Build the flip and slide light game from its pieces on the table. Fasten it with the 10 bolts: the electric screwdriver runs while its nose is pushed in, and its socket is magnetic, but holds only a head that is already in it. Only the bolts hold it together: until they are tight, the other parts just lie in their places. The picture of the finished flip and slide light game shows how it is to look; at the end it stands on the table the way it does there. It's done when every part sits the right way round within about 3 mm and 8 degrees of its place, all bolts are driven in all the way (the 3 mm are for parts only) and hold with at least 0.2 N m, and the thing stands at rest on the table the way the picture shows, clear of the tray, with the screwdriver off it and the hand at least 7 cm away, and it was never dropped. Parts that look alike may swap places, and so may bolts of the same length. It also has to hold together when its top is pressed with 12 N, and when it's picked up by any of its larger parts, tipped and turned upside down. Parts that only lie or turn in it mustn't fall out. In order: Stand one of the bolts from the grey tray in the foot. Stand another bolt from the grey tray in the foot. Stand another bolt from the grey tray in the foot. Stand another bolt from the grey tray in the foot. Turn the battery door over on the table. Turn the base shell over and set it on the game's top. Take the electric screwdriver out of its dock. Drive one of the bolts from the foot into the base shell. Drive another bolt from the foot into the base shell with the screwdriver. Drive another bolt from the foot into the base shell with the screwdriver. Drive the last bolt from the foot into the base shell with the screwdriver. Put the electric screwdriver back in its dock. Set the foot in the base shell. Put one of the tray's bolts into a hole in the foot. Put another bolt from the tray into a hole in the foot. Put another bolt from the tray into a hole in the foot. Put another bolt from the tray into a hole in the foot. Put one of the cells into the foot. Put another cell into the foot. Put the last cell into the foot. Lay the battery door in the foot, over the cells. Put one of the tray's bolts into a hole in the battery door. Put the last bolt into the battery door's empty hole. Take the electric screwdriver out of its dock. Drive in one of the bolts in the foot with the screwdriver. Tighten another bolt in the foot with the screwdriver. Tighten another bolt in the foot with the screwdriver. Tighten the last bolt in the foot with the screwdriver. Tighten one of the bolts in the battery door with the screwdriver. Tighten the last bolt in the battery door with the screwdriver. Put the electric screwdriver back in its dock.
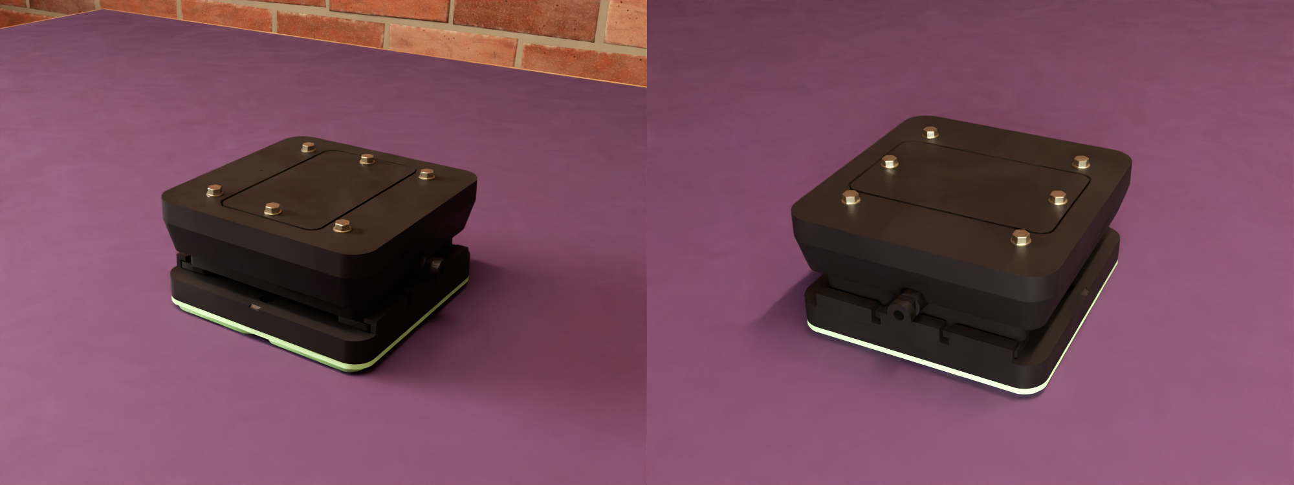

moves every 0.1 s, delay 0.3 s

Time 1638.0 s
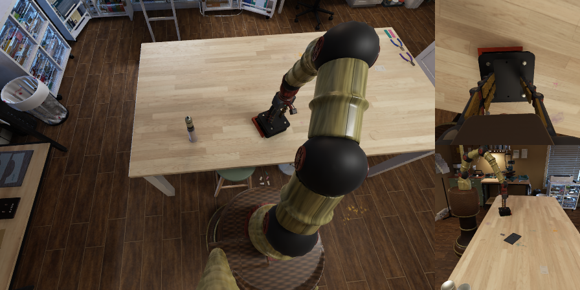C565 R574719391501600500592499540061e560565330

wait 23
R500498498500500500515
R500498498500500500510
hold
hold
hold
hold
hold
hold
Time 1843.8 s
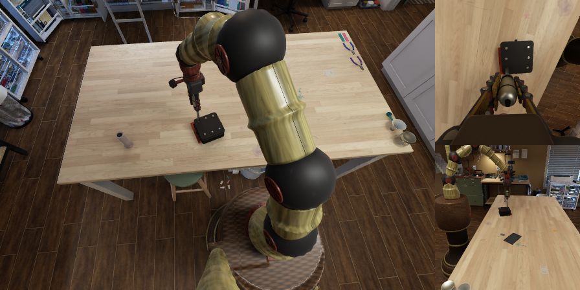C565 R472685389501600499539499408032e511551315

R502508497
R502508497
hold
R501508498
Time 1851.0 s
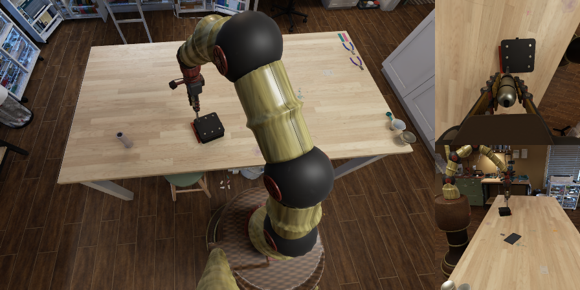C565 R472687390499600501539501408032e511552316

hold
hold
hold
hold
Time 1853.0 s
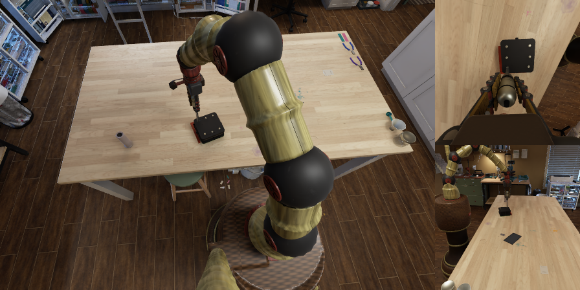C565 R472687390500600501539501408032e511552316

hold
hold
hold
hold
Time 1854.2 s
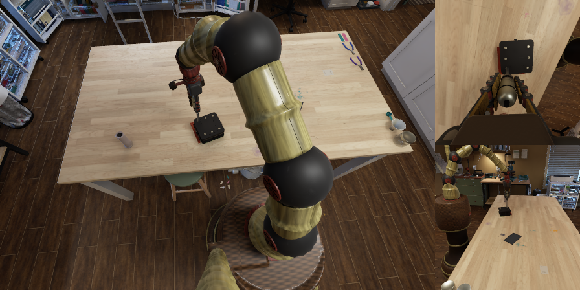C565 R471687390500600499539499408032e510553317

hold
hold
hold
hold
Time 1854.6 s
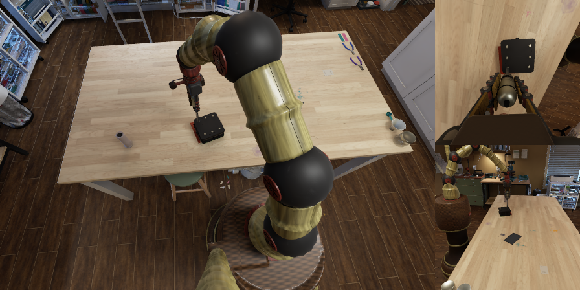C565 R472687390500600501539501408032e510552316

hold
hold
hold
hold
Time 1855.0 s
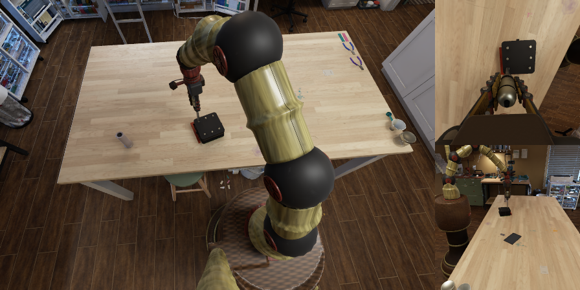C565 R472688389502600499539499408032e510553317

hold
hold
hold
hold
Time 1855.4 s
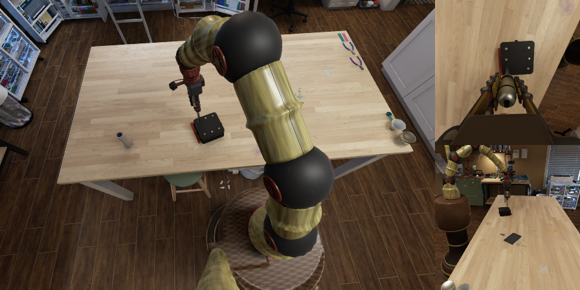C565 R471687390500600499539498408032e510552317

hold
hold
hold
hold
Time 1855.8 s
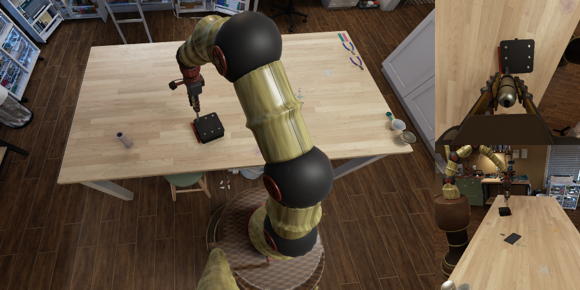C565 R471687390499600500539501408032e511552316

hold
hold
hold
R503505500
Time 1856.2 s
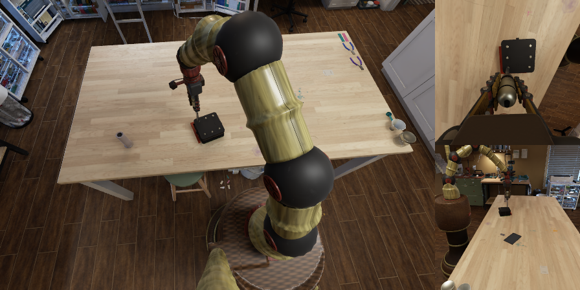C565 R472687390501600501539501408032e510552316

R503499498
R499496500
hold
R501499498
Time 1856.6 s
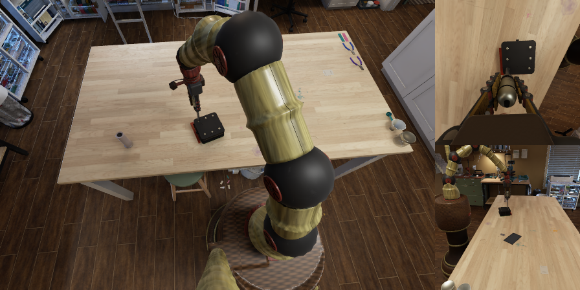C565 R472688390501600500539500408032e510552316

R501499497
hold
R502499497
hold
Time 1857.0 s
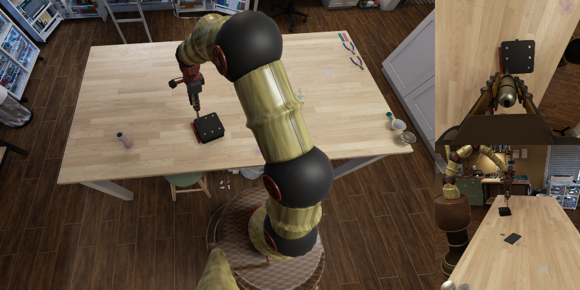C565 R472686390501600499539499408032e511552316

R503499499
hold
hold
R502499500
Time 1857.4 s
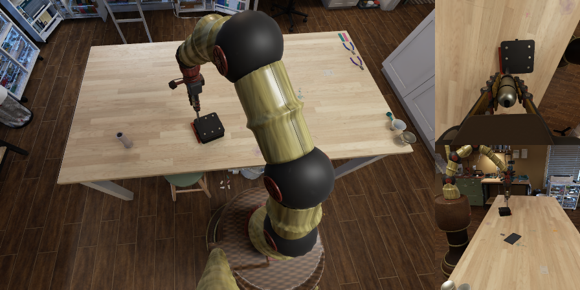C565 R472687389501600499539499408032e511552315

R501498500
hold
R500499499
hold
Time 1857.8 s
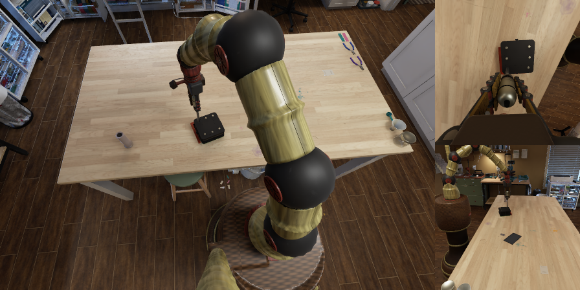C565 R472687389500600499539499408032e511552316

R501498498
hold
hold
hold
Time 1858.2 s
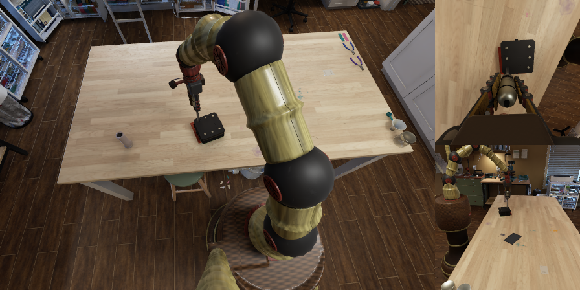C565 R472687390501600499539499408032e511552316

hold
R502499499
hold
hold
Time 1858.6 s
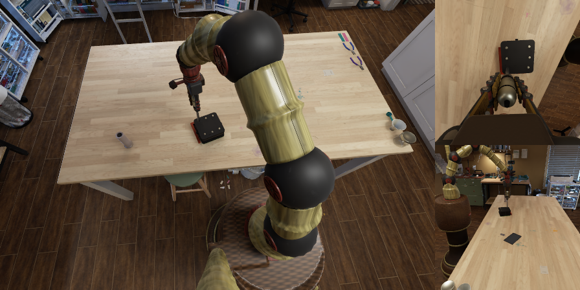C565 R472687389500600499539499408032e511552315

hold
R501499499
hold
hold
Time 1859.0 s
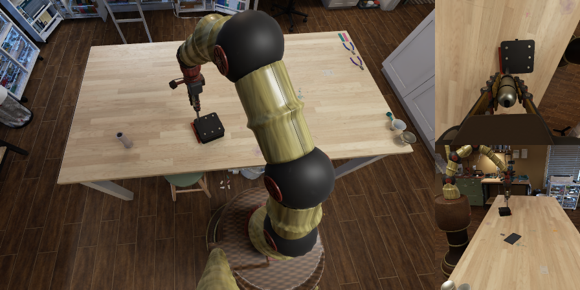C565 R472687389500600499539499408032e511552316

hold
hold
hold
R502501498
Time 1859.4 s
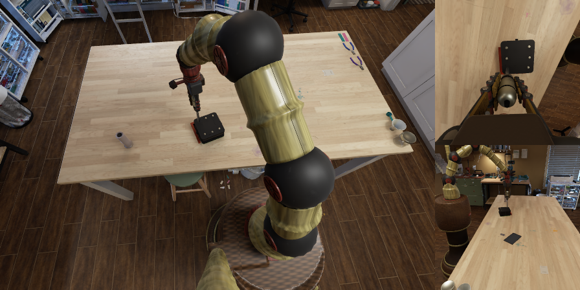C565 R472687389500600499539499408032e511552316

R503502498
R503504497
hold
R502503497
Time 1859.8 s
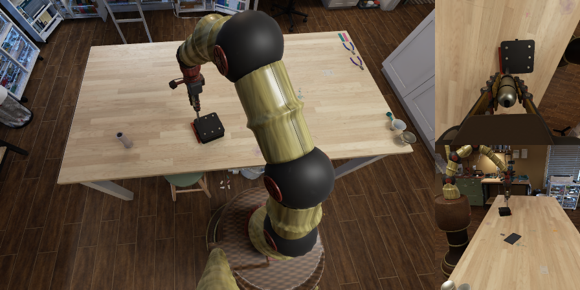C565 R472687389500600499539499408032e511552316

R502501498
hold
hold
hold
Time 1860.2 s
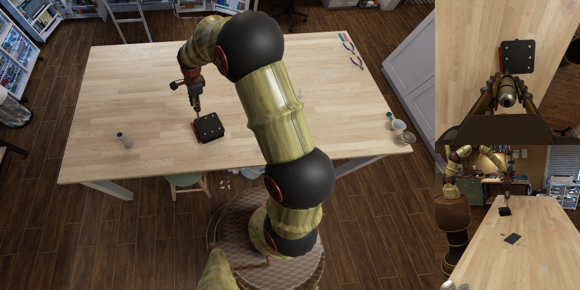C565 R472688389500600500540500408032e511552316

R502502498
hold
hold
R501502497
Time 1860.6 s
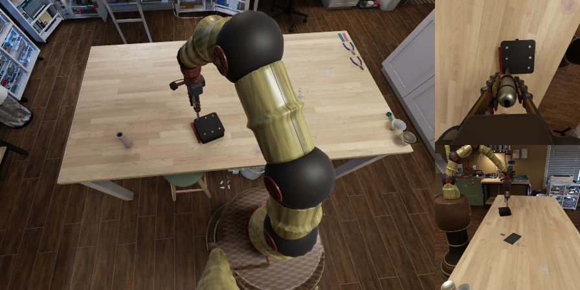C565 R472688389500600500540500408032e511552316

hold
R502502498
hold
R503503498
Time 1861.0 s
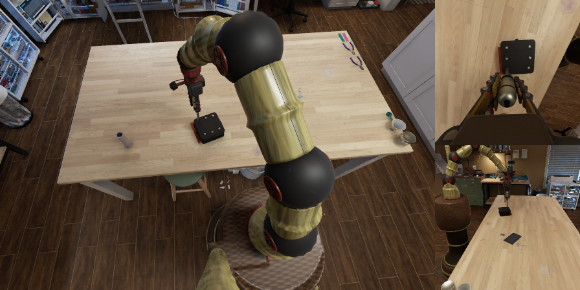C565 R472688389500600500539500408032e511552316

R502503497
R502504497
hold
R502504497
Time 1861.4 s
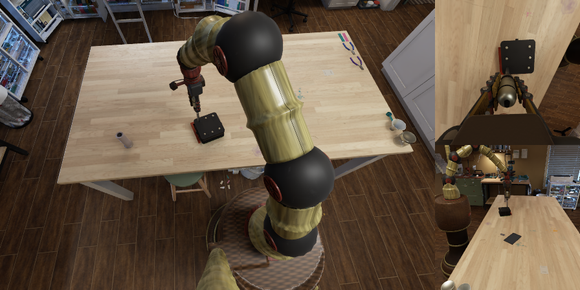C565 R472688389500600500539500408032e511552316

hold
hold
hold
hold
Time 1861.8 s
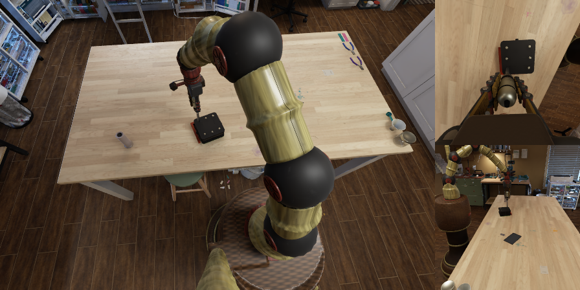C565 R472688390500600500539500408032e511552316

hold
hold
hold
hold
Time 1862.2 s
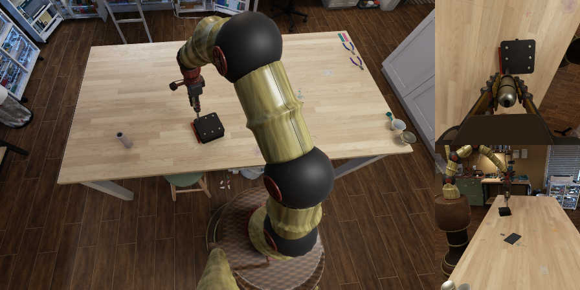C565 R472688390500600500539500408032e511552316

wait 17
R502503497
R502499498
R502497498500500500500
R502496496502500501500
R504497491506500502500
R506498486510500504500
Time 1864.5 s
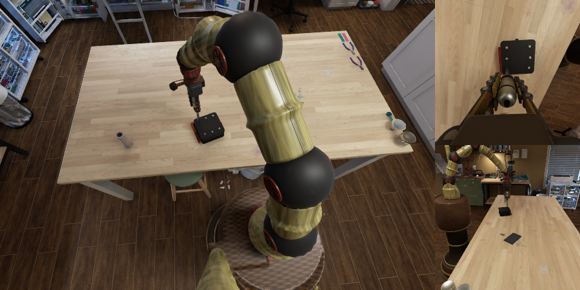C565 R472688389500600500539500408032e511552316

R509500481514500506500
R511502478517500507500
R512504477517500507500
R512505479515500506500
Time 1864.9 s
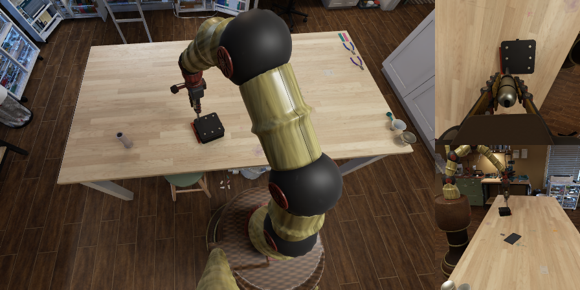C565 R473687386497600508539509409032e513548310

R510505482512500505500
R507503485509500504500
R505501486506501502500
R503497489503501501500
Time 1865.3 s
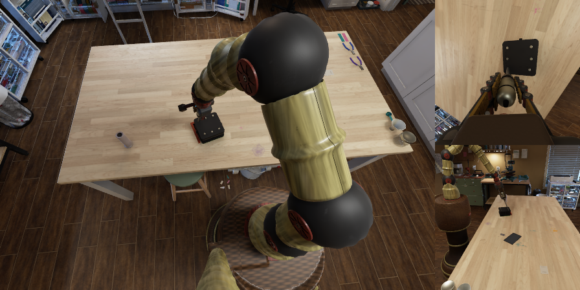C565 R477689378486593534537537415032e519542298

R502493493
R501492497
hold
hold
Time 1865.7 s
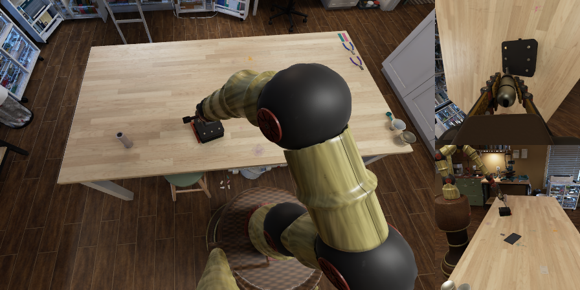C565 R479690373482588544535548419032e526548284

hold
hold
hold
hold
